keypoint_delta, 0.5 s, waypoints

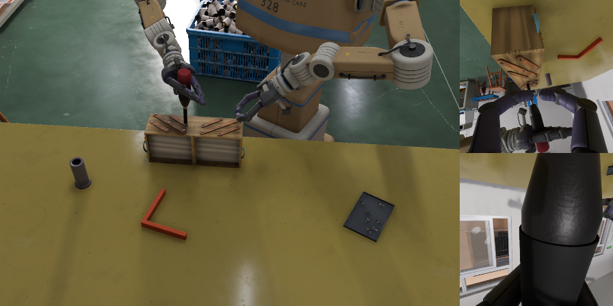R -97 736 946, 32 11 -94, 95 1 33, 0, tips 0 24 143, 0 31 158. L 27 830 1001, -77 63 -6, -4 -14 -99, 8, tips 0 13 130, 0 -12 130. Base. Camera 1781, 1 70 71, 100 -1 0

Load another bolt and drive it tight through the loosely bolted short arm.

R527496447492577521492578522t508535464i493438478 L597523428543544518556548505t500499501i500501501 B500500500
